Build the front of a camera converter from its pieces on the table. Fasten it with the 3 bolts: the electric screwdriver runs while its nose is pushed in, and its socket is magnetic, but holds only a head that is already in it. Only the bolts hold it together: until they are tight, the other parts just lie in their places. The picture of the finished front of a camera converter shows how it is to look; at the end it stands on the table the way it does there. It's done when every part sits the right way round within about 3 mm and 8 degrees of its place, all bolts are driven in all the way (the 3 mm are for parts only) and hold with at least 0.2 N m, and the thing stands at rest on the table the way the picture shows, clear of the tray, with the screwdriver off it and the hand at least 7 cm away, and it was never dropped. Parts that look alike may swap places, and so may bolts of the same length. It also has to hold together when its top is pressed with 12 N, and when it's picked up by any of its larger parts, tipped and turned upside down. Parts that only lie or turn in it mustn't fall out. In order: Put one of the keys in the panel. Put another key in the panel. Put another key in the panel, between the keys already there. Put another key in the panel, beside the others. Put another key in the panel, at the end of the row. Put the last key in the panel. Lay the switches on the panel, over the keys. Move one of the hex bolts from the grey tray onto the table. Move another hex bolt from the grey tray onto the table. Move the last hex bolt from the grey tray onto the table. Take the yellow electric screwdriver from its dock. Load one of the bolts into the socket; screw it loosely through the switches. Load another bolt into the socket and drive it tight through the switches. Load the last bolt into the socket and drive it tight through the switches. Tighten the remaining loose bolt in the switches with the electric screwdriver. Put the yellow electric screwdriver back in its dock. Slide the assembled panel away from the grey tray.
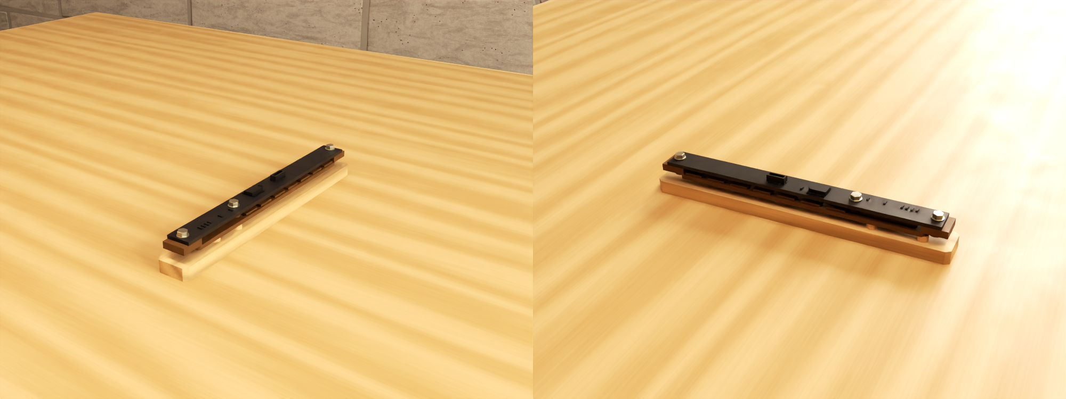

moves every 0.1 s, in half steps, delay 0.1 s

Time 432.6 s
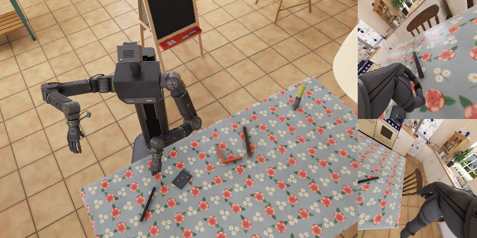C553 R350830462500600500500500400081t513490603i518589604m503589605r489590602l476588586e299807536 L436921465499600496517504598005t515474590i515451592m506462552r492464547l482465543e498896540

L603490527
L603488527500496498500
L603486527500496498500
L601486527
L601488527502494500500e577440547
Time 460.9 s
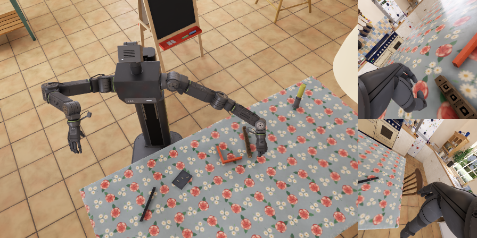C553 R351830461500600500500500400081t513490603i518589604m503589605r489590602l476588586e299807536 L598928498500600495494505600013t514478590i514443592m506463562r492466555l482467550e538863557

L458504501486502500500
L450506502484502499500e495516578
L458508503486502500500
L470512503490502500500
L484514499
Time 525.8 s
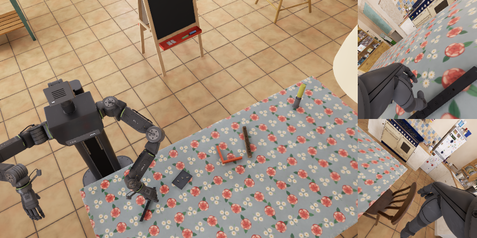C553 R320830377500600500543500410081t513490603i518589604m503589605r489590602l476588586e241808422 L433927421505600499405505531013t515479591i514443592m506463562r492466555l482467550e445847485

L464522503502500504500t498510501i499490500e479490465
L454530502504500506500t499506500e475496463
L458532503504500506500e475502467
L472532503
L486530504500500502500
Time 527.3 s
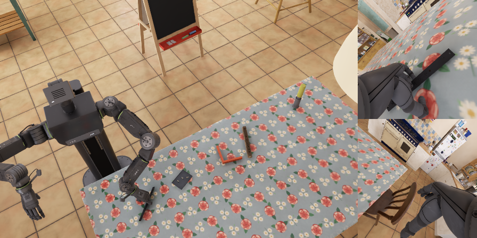C553 R320830377500600500543500410081t513490603i518589604m503589605r489590602l476588586e241807422 L421937422501600500405501531029t513489591i513432592m506463562r492466555l482467550e438850477

L488494508
L488492508e494484488
L490490506
L498484504
L508474500
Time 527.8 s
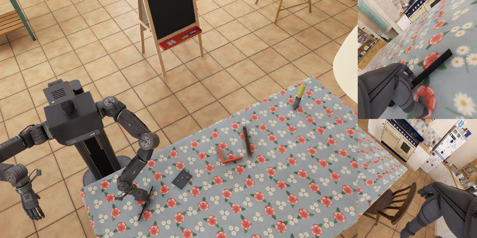C553 R320830377500600500543500410081t513490603i518589604m503589605r489590602l476588586e241807422 L418936424501600500405501531029t513489591i513432592m506463562r492466555l482467550e437846474

L526464497498500498500t501494500i501506500
L546460494498500494500i501511500
L554462492498500492500i501508500
L546470494498500494500i500505500e514476510
L532478497498500496500i500502500
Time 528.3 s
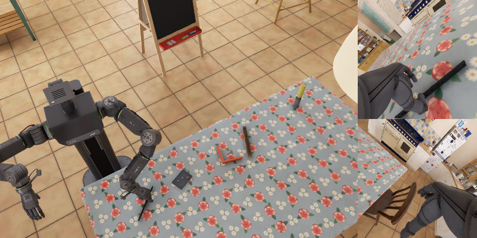C553 R320830377500600500543500410081t513490603i518589604m503589605r489590602l476588586e241807422 L426928422504600499405504531019t514483591i514441592m506463562r492466555l482467550e440842477

hold
Lt500497500
hold
Lt500497499i501504499l500500499
Lt500493498i501508497m500500498r500500498l500500498
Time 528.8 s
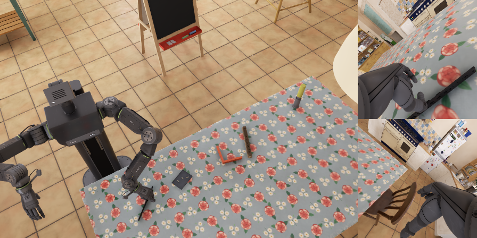C553 R320830377500600500543500410081t513490603i518589604m503589605r489590602l476588586e241808422 L429926422506600499405506531015t514481591i514443592m506463562r492466555l482467550e441839478

Lt501489496i502512495m500500497l501500498
Lt500500501i499497501m500500501r500500501l500500501
Lm499500502l500500501
hold
hold
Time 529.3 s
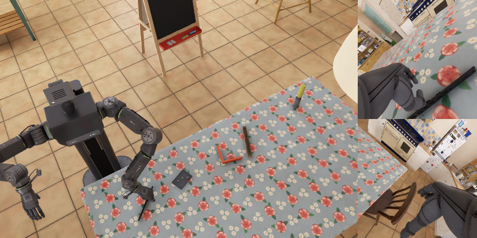C553 R320830377500600500543500410081t513490603i518589604m503589605r489590602l476588586e241808422 L429927422506600499405506531010t514477591i514445591m505463562r492466555l482467550e441839478

Lt500501500i500499500
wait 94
L492506502500500502500
L480516505502500504500
L468526505502500506500
L464530505502500508500
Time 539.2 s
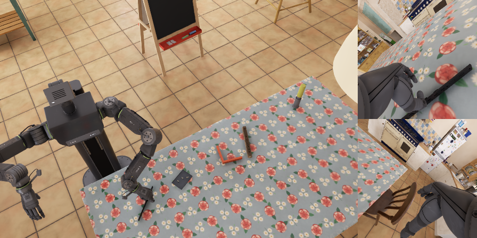C553 R320830377500600500543500410081t513490603i518589604m503589605r489590602l476588586e241808422 L426928422504600499405504531013t514478591i514443592m505463562r492466556l482467550e441840478

L472530503
L482528503
L490522504500500502500
L492518504
L494510504
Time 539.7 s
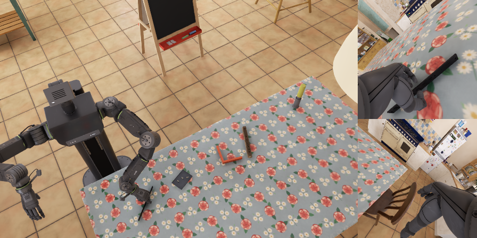C553 R320830377500600500543500410081t513490603i518589604m503589605r489590602l476588586e241808422 L421935422501600500405501531013t514478591i514443592m505463562r492466556l482467550e438845475

L492504504
L490500506
L490498506
L490496504
L492490504
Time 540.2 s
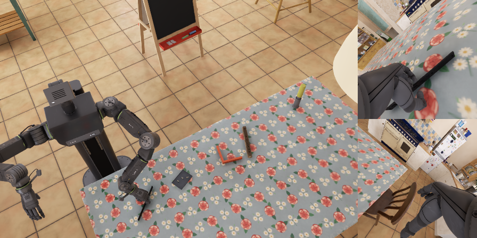C553 R320830377500600500543500410081t513490603i518589604m503589605r489590602l476588586e241808422 L419936423501600500405501531013t514478591i514443592m505463562r492466556l482467550e437846475

L496482502e498482494
L504474502
L518468499498500496500e502460492
L536464497498500494500
L546466496498500492500
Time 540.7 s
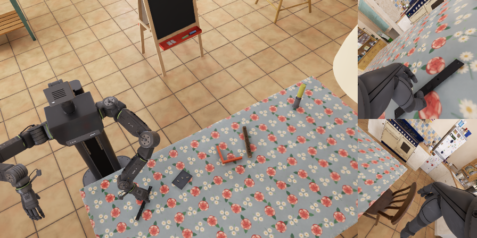C553 R320830377500600500543500410081t513490603i518589604m503589605r489590602l476588586e241808422 L420931423502600499405502531013t514478591i514443592m505463562r492466556l482467550e438842474

L542470497498500494500e510474510
L530480499
hold
hold
hold
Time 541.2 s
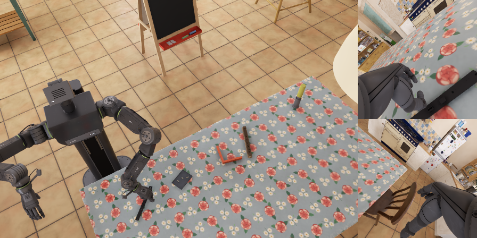C553 R320830377500600500543500410081t513490603i518589604m503589605r489590602l476588586e241807422 L427926422505600498405505531013t514478591i514443592m505463562r492466556l482467550e440837476

hold
hold
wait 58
L500500502t500503500i500497500
L494510504
L484522505
